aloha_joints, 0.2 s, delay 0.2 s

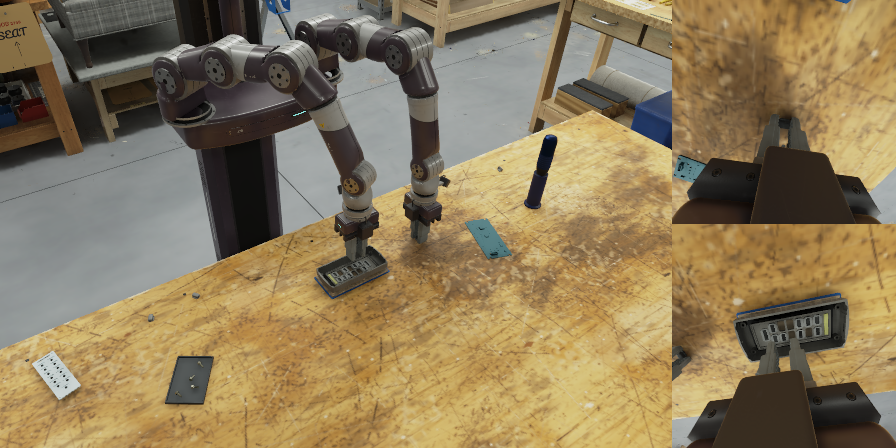R joints -29 69 1 82 0 29 29, 473 37 826, -1 0 -100, 0 -100 0, 19. L joints 8 74 -3 97 0 12 -96, 466 247 775, 1 0 -100, -100 -4 -1, 16. Torso joints 768. Base. Camera 1296 -536 1767, -65 41 -65, 53 85 0
[0.140, 1.288, -0.060, 1.696, 0.000, 0.210, -1.674, 0.17, -0.502, 1.196, 0.018, 1.426, -0.004, 0.499, 0.505, 0.20, 0.768, 0.000, 0.000, 0.000]

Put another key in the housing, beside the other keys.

[0.137, 1.264, -0.059, 1.713, -0.035, 0.209, -1.637, 0.00, -0.499, 1.174, 0.022, 1.446, -0.020, 0.483, 0.516, 0.20, 0.768, 0.000, 0.000, 0.000]
